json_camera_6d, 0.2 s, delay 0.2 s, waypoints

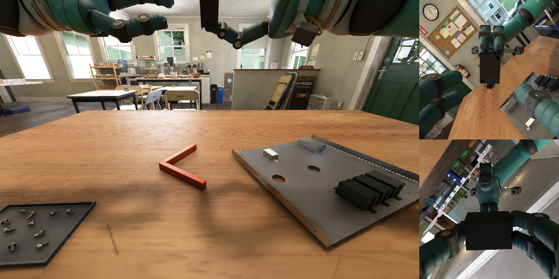R 8 -201 224, -100 -1 1, 0 -37 -93, 39, tips 0 -28 145, 12 28 146, -12 27 146. L -77 -202 227, 100 0 0, 0 93 -36, 53, tips 0 36 146, 12 -35 147, -12 -35 147. Base. Head 0 24. Camera 218, 0 -91 -41
{"right": {"position": [0.008, -0.201, 0.224], "rotation": [-0.013, 0.927, -0.375, -0.003, -0.375, -0.927], "gripper": 0.039, "thumb": [0.000, -0.028, 0.145], "index": [0.012, 0.028, 0.146], "middle": [-0.012, 0.027, 0.146]}, "left": {"position": [-0.077, -0.202, 0.227], "rotation": [0.001, -0.361, -0.933, 0.003, 0.933, -0.361], "gripper": 0.053, "thumb": [0.000, 0.036, 0.146], "index": [0.012, -0.035, 0.147], "middle": [-0.012, -0.035, 0.147]}, "base": [0.000, 0.000, 0.000], "head": [0.000, 0.420]}

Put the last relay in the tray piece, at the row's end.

{"right": {"position": [0.023, -0.196, 0.226], "rotation": [-0.013, 0.927, -0.375, -0.003, -0.375, -0.927], "gripper": 0.024, "thumb": [0.000, -0.018, 0.143], "index": [0.012, 0.020, 0.144], "middle": [-0.012, 0.020, 0.145]}, "left": {"position": [-0.092, -0.202, 0.227], "rotation": [0.059, -0.342, -0.938, -0.069, 0.936, -0.346], "gripper": 0.054, "thumb": [0.000, 0.036, 0.146], "index": [0.012, -0.034, 0.147], "middle": [-0.012, -0.034, 0.147]}, "base": [0.000, 0.000, 0.000], "head": [0.000, 0.422]}
